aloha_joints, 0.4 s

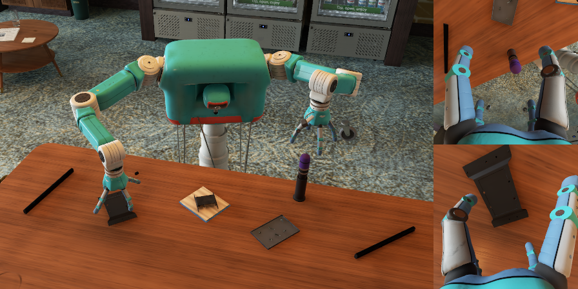R joints 67 61 -61 79 85 -92 -15, 524 -379 89, -8 -3 -100, 70 71 -8, 118, tips 0 -66 124, 96 0 108, 0 66 123, -95 0 110. L joints 86 59 -50 83 -86 113 -46, 513 297 302, 0 0 -100, 0 -100 0, 126, tips 0 73 123, 73 0 123, 0 -73 123, -73 0 123. Torso joints 380. Base. Camera 1707 -136 1156, -81 7 -58, 8 100 1
[1.505, 1.032, -0.874, 1.447, -1.497, 1.974, -0.802, 1.00, 0.000, 0.073, 0.123, 0.073, 0.000, 0.123, 0.000, -0.073, 0.123, -0.073, 0.000, 0.123, 1.165, 1.067, -1.060, 1.378, 1.487, -1.610, -0.258, 0.94, 0.000, -0.066, 0.124, 0.096, 0.000, 0.108, 0.000, 0.066, 0.123, -0.095, 0.000, 0.110, 0.380, 0.000, 0.000, 0.000]

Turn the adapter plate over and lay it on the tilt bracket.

[1.507, 1.032, -0.873, 1.447, -1.496, 1.976, -0.802, 1.00, 0.000, 0.073, 0.123, 0.073, 0.000, 0.123, 0.000, -0.073, 0.123, -0.073, 0.000, 0.123, 1.157, 1.101, -1.067, 1.427, 1.497, -1.585, 0.058, 0.84, 0.000, -0.065, 0.123, 0.096, 0.000, 0.108, 0.000, 0.065, 0.123, -0.097, 0.000, 0.109, 0.379, 0.000, 0.000, 0.000]
